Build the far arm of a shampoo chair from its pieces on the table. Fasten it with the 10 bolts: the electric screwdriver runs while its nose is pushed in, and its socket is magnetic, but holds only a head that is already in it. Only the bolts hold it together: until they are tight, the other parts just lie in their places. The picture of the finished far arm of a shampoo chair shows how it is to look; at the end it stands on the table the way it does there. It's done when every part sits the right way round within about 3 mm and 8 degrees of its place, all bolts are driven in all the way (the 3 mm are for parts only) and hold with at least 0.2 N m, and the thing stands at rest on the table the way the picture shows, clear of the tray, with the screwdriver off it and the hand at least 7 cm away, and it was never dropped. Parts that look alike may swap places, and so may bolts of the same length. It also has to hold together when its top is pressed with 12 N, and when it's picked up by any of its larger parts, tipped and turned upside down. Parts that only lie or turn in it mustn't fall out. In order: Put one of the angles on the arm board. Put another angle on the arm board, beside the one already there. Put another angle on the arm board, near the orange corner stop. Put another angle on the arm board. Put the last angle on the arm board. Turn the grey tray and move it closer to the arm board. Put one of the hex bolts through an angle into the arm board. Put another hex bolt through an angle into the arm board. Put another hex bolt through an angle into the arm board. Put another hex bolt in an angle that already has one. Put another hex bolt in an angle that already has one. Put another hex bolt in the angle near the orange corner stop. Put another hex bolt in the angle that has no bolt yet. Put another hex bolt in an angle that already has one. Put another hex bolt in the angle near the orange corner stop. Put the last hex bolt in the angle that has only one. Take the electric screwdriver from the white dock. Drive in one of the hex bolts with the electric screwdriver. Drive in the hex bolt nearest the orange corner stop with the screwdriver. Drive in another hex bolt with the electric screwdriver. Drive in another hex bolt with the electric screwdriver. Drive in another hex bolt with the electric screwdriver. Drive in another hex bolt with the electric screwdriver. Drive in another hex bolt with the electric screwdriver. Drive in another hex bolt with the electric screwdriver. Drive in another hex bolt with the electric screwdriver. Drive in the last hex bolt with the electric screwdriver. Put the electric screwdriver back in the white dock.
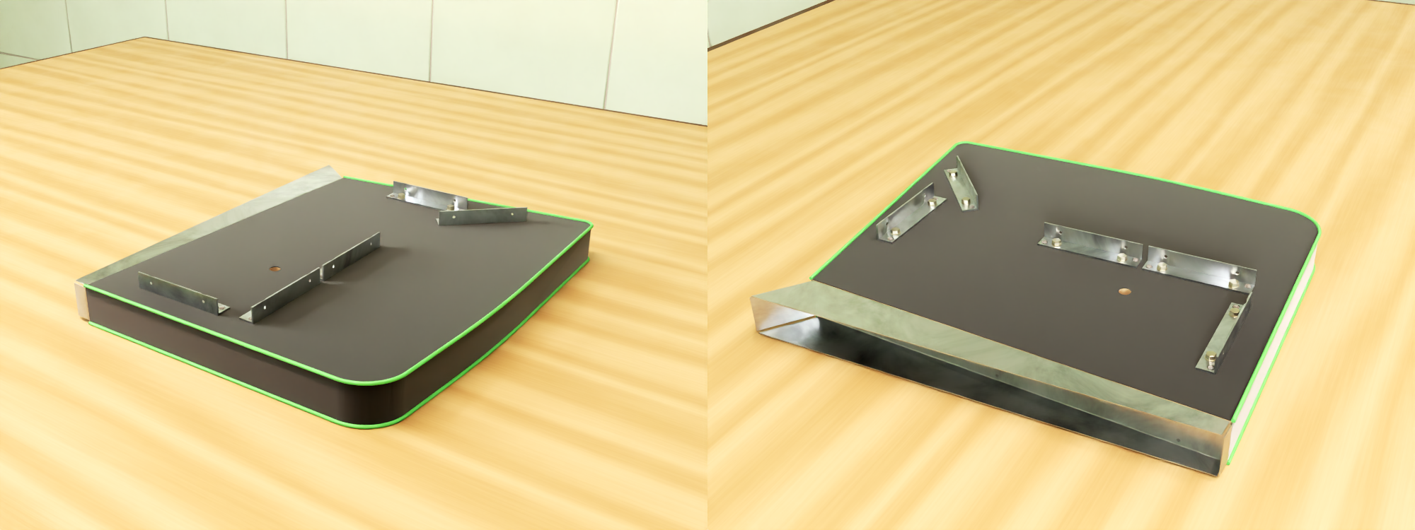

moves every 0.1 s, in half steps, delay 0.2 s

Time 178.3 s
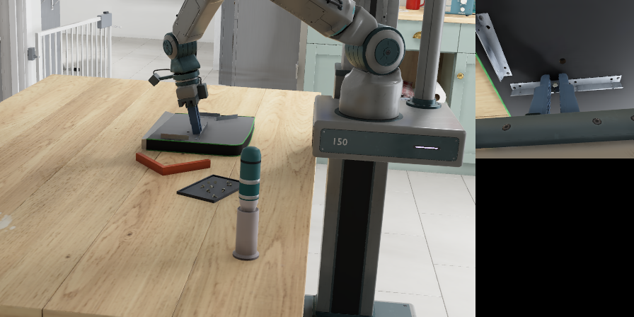C517 R480638752523597498509500600016e507524699

R498478500500500500497
R498478500
R496482499
R498490500
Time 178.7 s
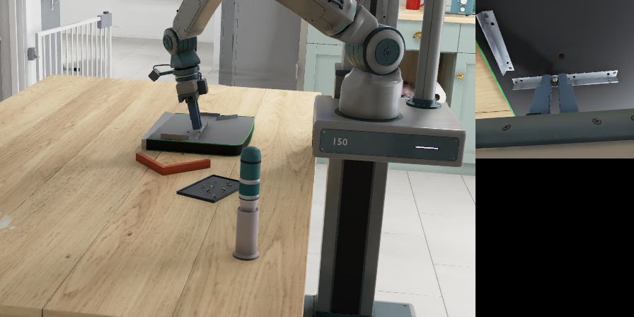C517 R480635752523597498509500600009e508522698

hold
hold
R500500500500500500505
Re496508491
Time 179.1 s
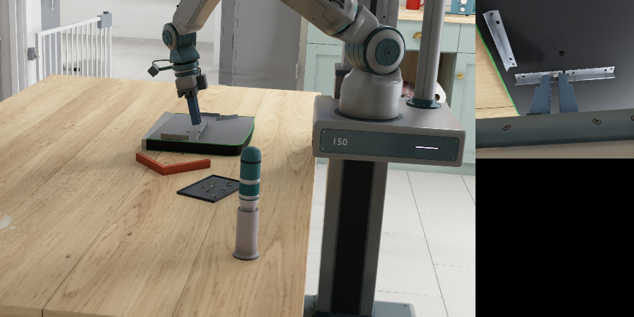C517 R479632752523597498509500600009e509521698

R500500500500500500497
hold
hold
hold
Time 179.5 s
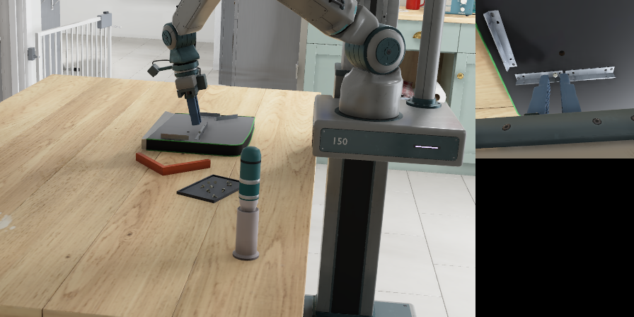C517 R479632752523597498509500600012e509522697

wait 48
R500494498500498502500
R499480494495494503500
R499470487490490508500
R498472479485484515500
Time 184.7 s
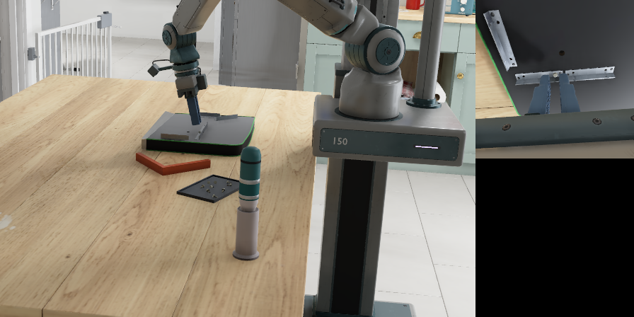C517 R479631752523597498508500600012e509521697

R498476469481478521504
R498478463479476522500
R497482456479476522500
R495486456479476522500
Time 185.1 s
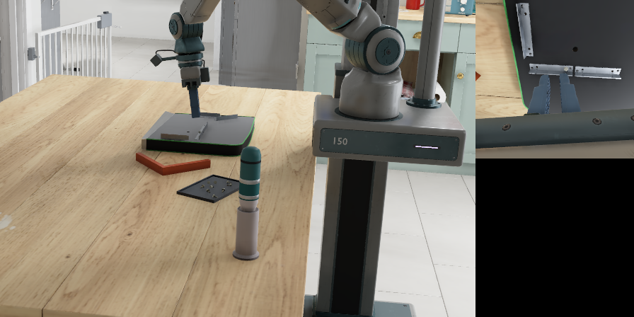C517 R479626747514599490496510599016e515512701

R496490452479476522500
R498490451479478522500
R499492449479478524500
R499494447479478524500
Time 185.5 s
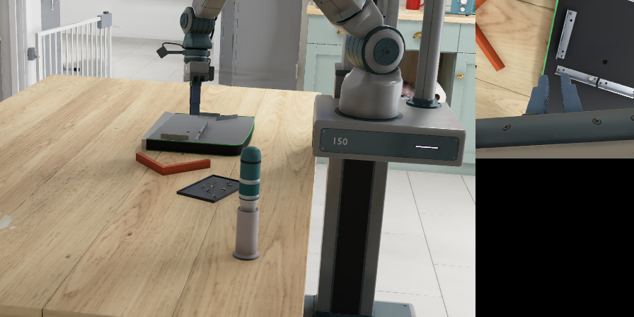C517 R478622738500597476475523594016e521504707

R499496445479478522500
R502496443479478522500
R504498442479476524500
R508498440481476525500
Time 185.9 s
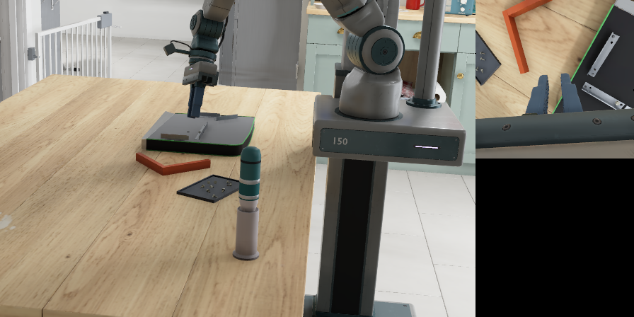C517 R478621726489591460456531584016e525499713

R509500437481478525500
R510502433481478525500
R512504433481478525500
R515506430482478525500
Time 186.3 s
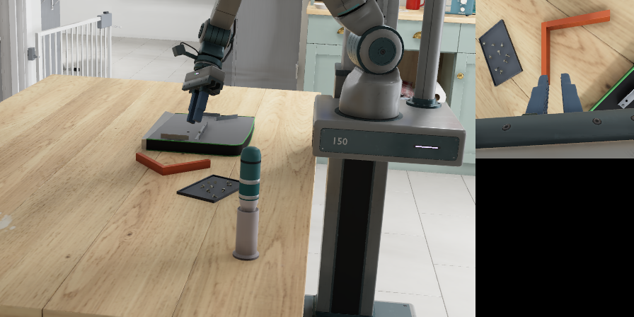C517 R480621713482582445436533570016e525499717

R520508425482478525500
R525512419482476527500
R530516416484476527500
R535522413486476528500
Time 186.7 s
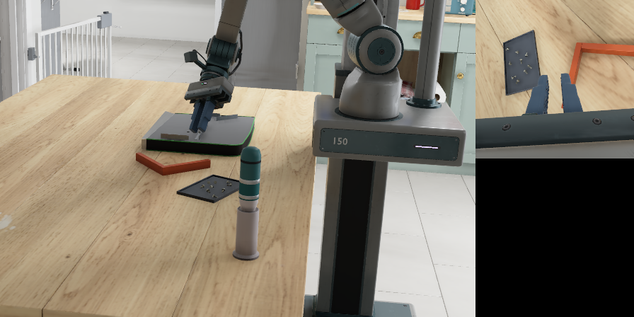C517 R483622697478570432420528554016e522501717

R539528410488476526500
R543532411490476527500
R545540413493476525500
R545552422493474525500
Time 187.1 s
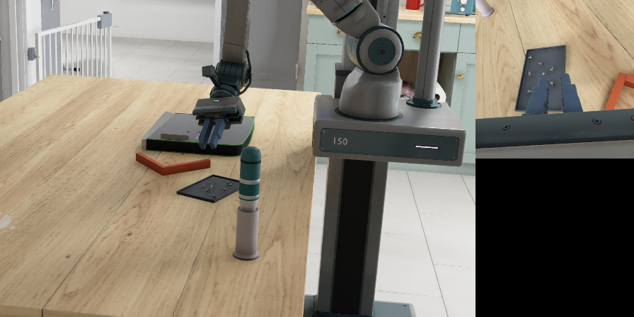C517 R490626679479557421408515536016e516508713

R537552440496478520500
R519538469498490510500
R506520491
R500508500
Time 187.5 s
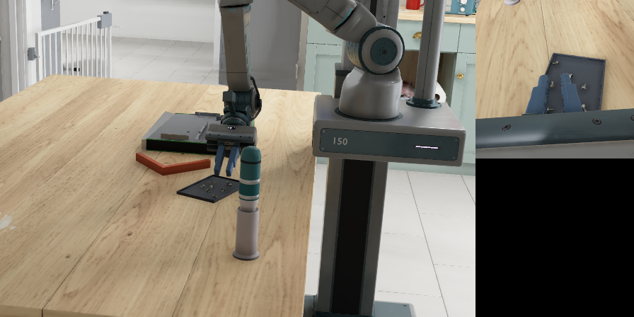C517 R500637662484550415402500519016e507521705

R500502500500500500500
R500500500
hold
hold
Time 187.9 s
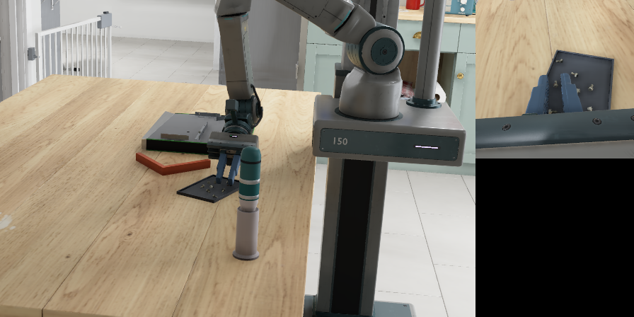C517 R500639661484549415402498518016e505524704

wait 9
R500504500500502500495
R499508496502506502500
R499512494502506502500
R499512494
R499510496500502500500
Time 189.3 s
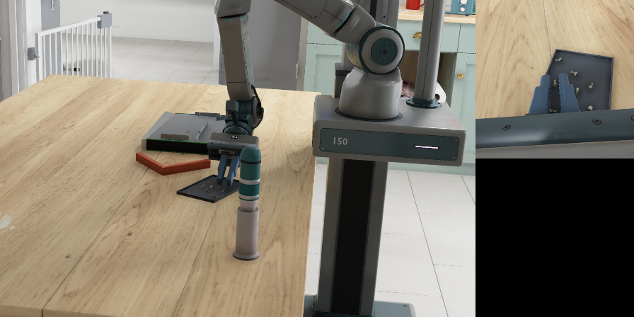C517 R500640661482550415402498520011e505525703

R499506496
R499506496
hold
R500504500500500500489
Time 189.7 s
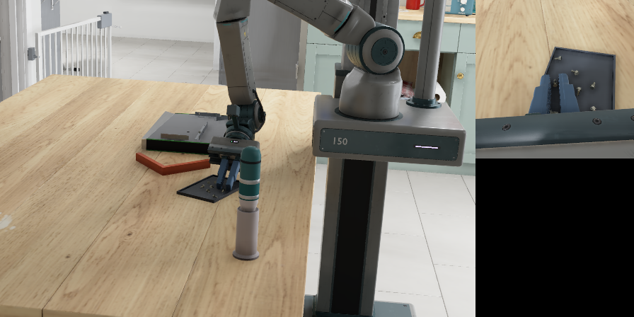C517 R500642660480550416402497521011e504527702

hold
hold
hold
hold
